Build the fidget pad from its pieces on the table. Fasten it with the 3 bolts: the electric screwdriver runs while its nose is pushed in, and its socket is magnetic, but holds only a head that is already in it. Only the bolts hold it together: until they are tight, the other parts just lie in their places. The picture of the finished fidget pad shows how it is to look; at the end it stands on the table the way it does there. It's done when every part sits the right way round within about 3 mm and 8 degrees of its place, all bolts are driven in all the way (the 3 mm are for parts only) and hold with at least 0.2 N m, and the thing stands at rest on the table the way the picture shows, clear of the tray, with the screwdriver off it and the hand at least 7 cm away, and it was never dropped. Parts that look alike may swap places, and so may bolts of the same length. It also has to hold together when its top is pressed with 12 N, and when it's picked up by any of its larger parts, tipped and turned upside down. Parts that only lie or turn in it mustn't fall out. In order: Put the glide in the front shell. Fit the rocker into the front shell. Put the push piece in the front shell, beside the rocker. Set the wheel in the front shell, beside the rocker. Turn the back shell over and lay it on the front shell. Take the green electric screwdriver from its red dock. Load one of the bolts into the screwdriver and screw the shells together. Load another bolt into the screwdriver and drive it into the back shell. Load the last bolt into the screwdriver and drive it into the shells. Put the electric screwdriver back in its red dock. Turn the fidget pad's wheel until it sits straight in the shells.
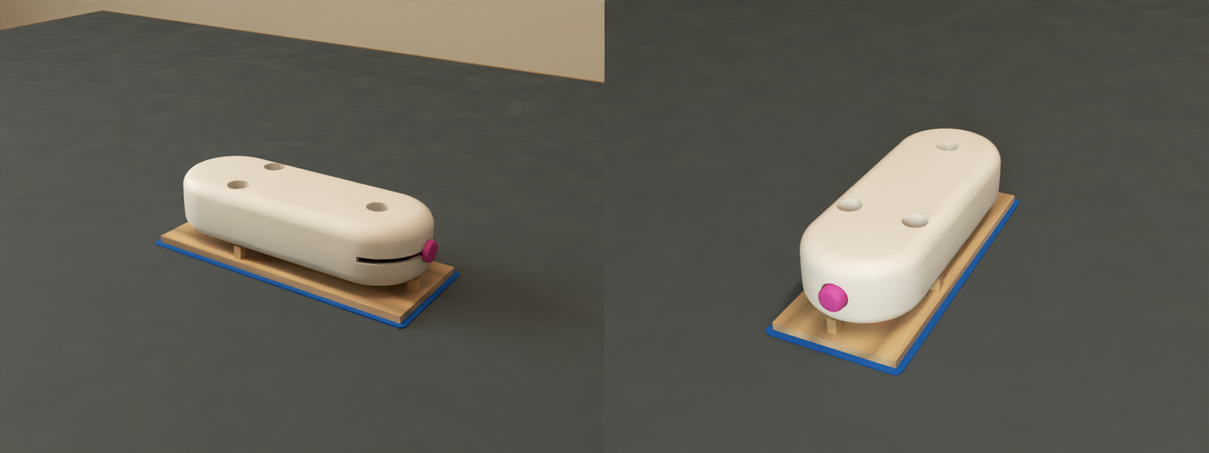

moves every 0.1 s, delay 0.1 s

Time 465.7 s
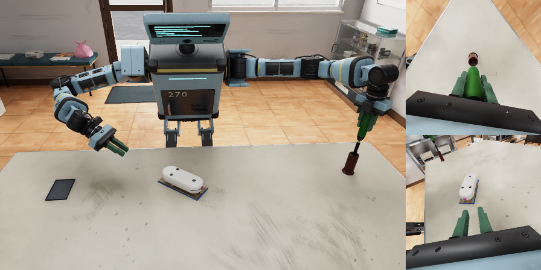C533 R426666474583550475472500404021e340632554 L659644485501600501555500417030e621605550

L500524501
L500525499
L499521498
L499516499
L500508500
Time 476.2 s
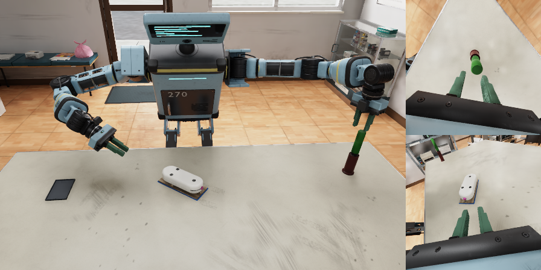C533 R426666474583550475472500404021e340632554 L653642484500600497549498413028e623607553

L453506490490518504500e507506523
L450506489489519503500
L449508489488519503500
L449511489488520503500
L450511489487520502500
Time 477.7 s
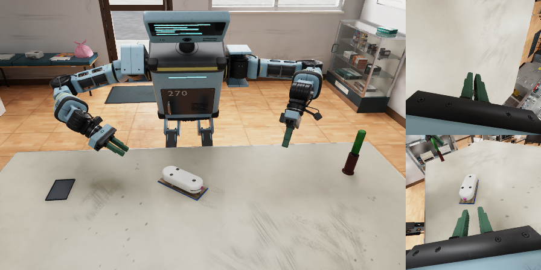C533 R426666474583550475472500404021e340631554 L576655468472579446457439433005e627615566

L453509491483514494500e496503482
L454509491483513494500
L453506491483513493500
L452506491483513493500
L451508491483512492500
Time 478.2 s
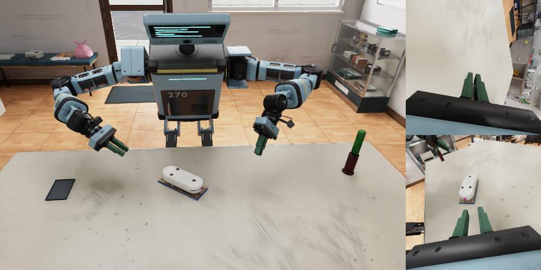C533 R426666474583550475472500404021e340632554 L550660463464564432436430468005e624618555

L451508491482511491500
L451507491482510491500e481519467
L451507491482510491500
L451507491481509490500
L452509491481508490500e471528469
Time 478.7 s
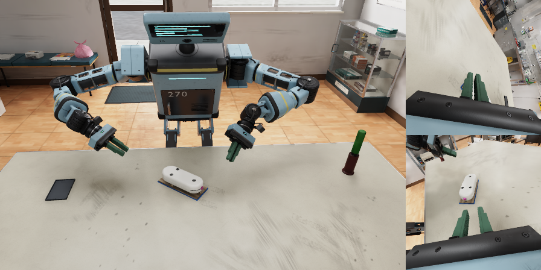C533 R426666474583550475472500404021e340632554 L521664458457545422421439508005e611631534

L452508491481507490500
L451507491481507489500e465525471
L452507491481506489500
L454507491482505490500e462522478
L463508492486504492500
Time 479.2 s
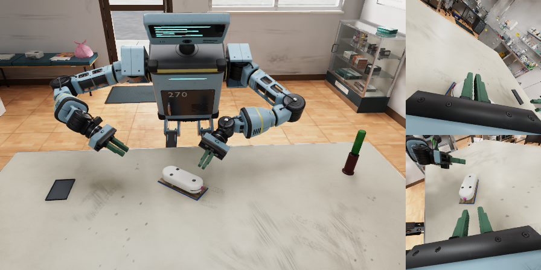C533 R426666474583550475472500404021e340632554 L498668453454527416415460534005e596642522

L473511494490503494500
L485512496494501497500
L494508496
L499504497
hold
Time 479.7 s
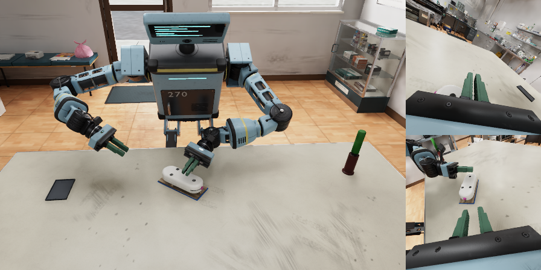C533 R426666474583550475472500404021e340632554 L485673450452517414413474543005e584650517

L500501500
Le500497498
L500500500
hold
hold
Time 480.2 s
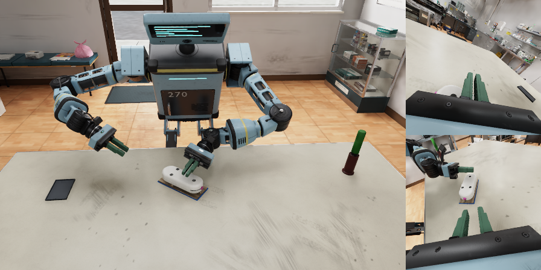C533 R426666474583550475472500404021e340632554 L485673450452517414413474543005e584649517

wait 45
L500498501
L501495501
L501492503502500498500
L502491507506501494500
L502492512511501490500
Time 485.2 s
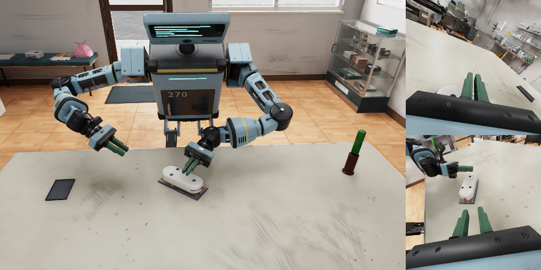C533 R426666474583550475472500404021e340632554 L485672451452519414413474543005e585648516

L502497514517502486500e499457485
L501502516521503482500
L501506518522503481500
L501509520522503482500
L502511519523504482500e482460489
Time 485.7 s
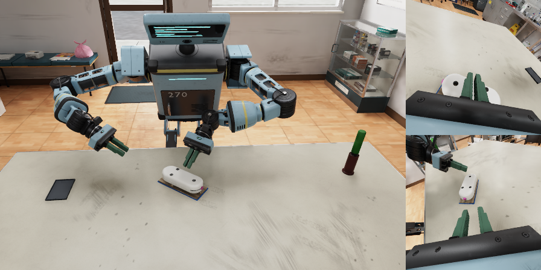C533 R426666474583550475472500404021e340632554 L486671458459555427410486540005e584627510

L502514519524505482500
L502517520524505482500
L502522521524505483500
L502524521524506484500
L502526521524506485500
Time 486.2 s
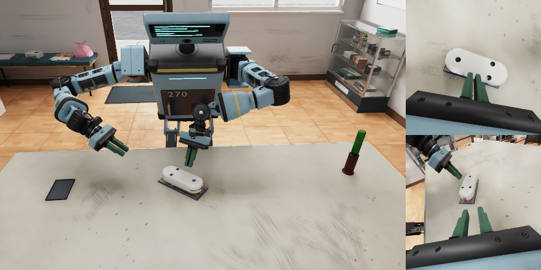C533 R426666474583550475472500404021e340632554 L487679469479589460411498545005e573612504

L502527519523506486500
L500525514520505489500
L497520506514503492500
L495514500508502495500
L496507496
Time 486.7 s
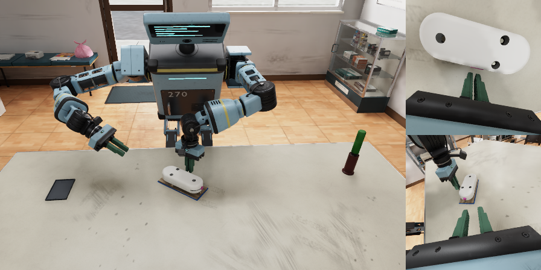C533 R426666474583550475472500404021e340632554 L487692477499600498415500553005e559617501

L498503496
L499501498
hold
hold
hold
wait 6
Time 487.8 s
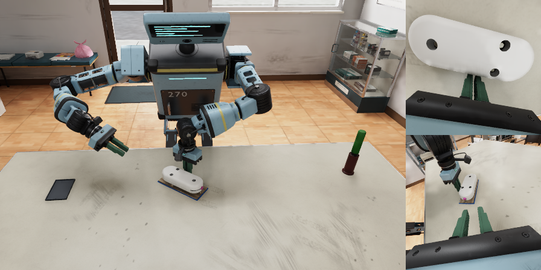C533 R426666474583550475472500404021e340632554 L486694476500600500416500554005e556619500

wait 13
L498500497
L497500493e494498499
L497500494
hold
L499500498
hold
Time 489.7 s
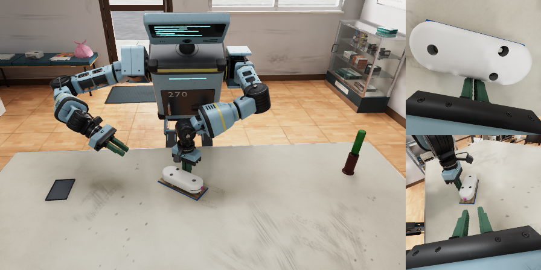C533 R426666474583550475472500404021e340632554 L485694474501600500416500554006e554619500

hold
hold
L499500498
L499497498
L499495497
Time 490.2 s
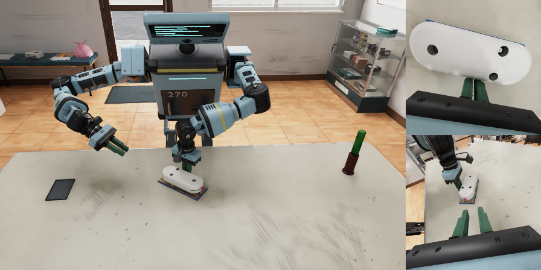C533 R426666474583550475472500404021e340632554 L485694474501600500416500554006e554619500

L499495497
hold
hold
hold
hold
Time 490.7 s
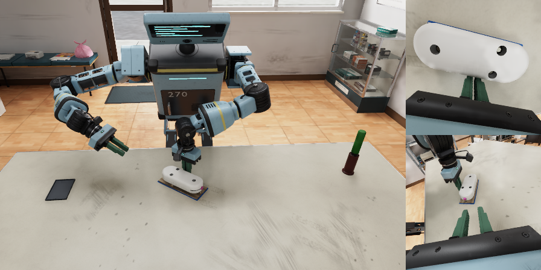C533 R426666474583550475472500404021e340632554 L485693474501600501416500554006e554618500

hold
hold
hold
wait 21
L499500499
L501500501
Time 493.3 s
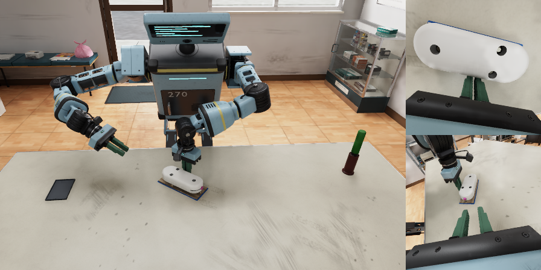C533 R426666474583550475472500404021e340632554 L485693474501600501416500554006e554618500

L503500505
L505499510
L506495509498500501500
L506489505495500502500
L504482497490501504500
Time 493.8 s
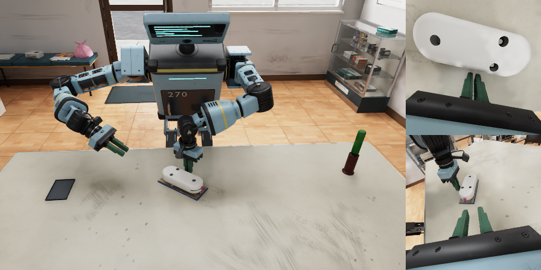C533 R426666474583550475472500404021e340632554 L487692477500600499416501554005e558617501

L500476489485502507500e517481504
L497473482481502508500
L495473479478502509500
L493475476476503510500
L494480477476503510500
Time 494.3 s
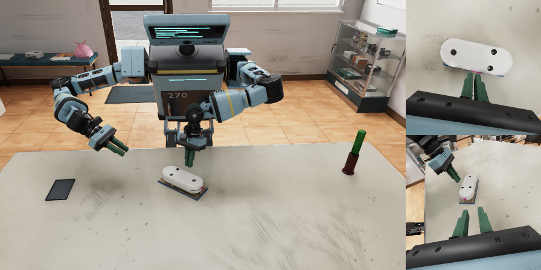C533 R426666474583550475472500404021e340633554 L487679470487594470417506555005e567609503

L495484477475502510500
L494488478475502510500
L495492478475502509500
L496496478475502509500e508525503
L496500479476502509500
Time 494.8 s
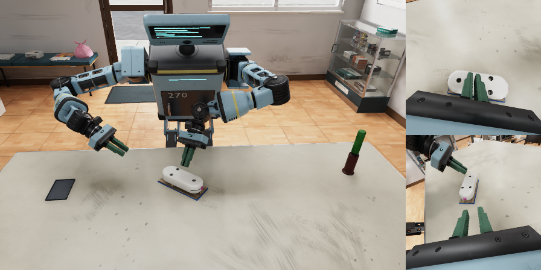C533 R426666474583550475472500404021e340633554 L484671458470568433417516554005e574613505

L496503480477501508500
L497508485482501506500
L497508488488501504500
L497509492493500503500
L498507496e496508499
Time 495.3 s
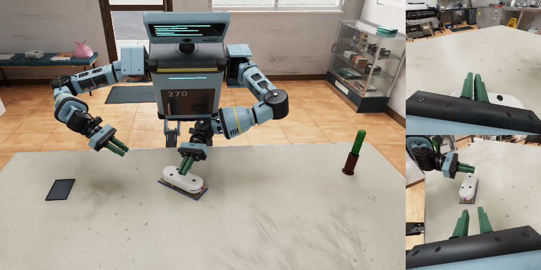C533 R426666474583550475472500404021e340632554 L482673449461537416416524549005e576629507

L499504499499500500500
hold
L500500500
hold
hold
hold
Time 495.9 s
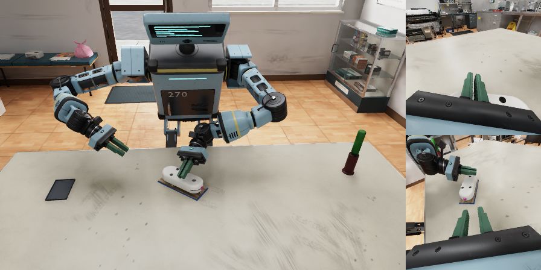C533 R426666474583550475472500404021e340632554 L481675448461534415416524548005e575631506

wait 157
L500498501
L501495502
L504493501501501497500
L506494500503503493514
L507497500504505487500
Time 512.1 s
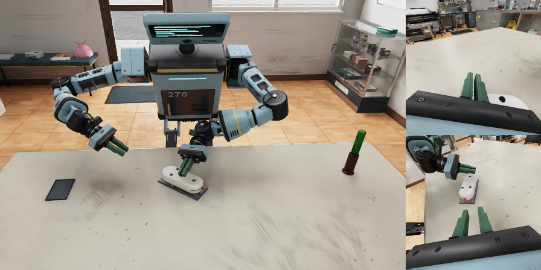C533 R426666474583550475472500404021e340632554 L482673449461536415417526550006e576630506

L509501500506507482500e498464496
L510505499508509479500
L511507498509510478500
L511507498509511478500e486456499
Re500498500 L511507498509513478500
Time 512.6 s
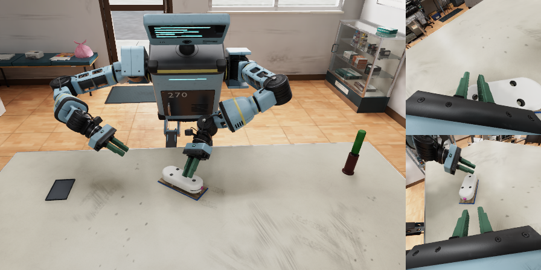C533 R426666474583550475472500404021e340632554 L487675448466559427439545565019e574612505

L511505498509514479500
L513509500511514479500e483469502
L512501498510515481500e488477502
L513506499511516482500e494494500
L513507499512517483500e498504498
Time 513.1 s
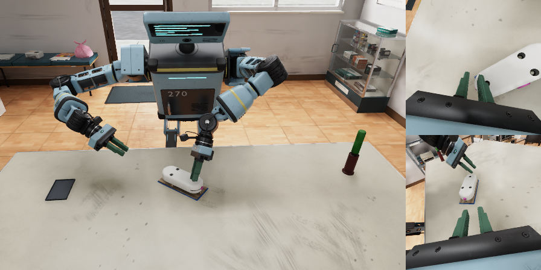C533 R426666474583550475472500404021e340631554 L494678447476581447477548585019e566594506

Re500502500 L511506499512518484500
L511504499512519485500
L511507501513519485500
L512504499513520487500
L513506500514520488500
